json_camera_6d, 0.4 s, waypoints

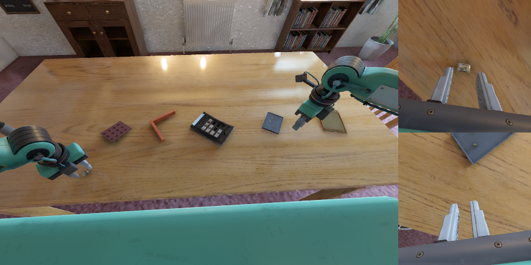R 365 -27 559, 0 59 81, 82 -46 34, 18. L -429 140 557, -6 53 84, 70 -58 42, 36. Base. Head -3 54. Camera 571, 0 -58 -81
{"right": {"position": [0.365, -0.027, 0.559], "rotation": [-0.571, -0.666, 0.480, 0.821, -0.461, 0.337], "gripper": 0.018}, "left": {"position": [-0.429, 0.140, 0.557], "rotation": [-0.714, -0.615, 0.336, 0.698, -0.581, 0.420], "gripper": 0.036}, "base": [0.000, 0.000, 0.000], "head": [-0.054, 0.944]}

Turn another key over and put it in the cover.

{"right": {"position": [0.366, -0.028, 0.559], "rotation": [-0.571, -0.667, 0.479, 0.821, -0.460, 0.337], "gripper": 0.018}, "left": {"position": [-0.428, 0.141, 0.559], "rotation": [-0.711, -0.617, 0.336, 0.700, -0.579, 0.418], "gripper": 0.036}, "base": [0.000, 0.000, 0.001], "head": [-0.054, 0.944]}
